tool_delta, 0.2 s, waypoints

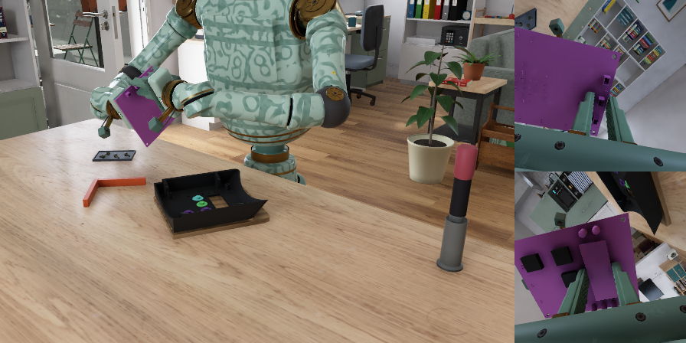R -272 348 1276, 75 -1 -66, 34 87 37, 33. L -282 262 1219, -75 0 66, -33 -87 -37, 18. Base. Camera 1284, 0 37 93, 100 0 0

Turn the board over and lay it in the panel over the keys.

R500500500500500500467 L501500502500500500500
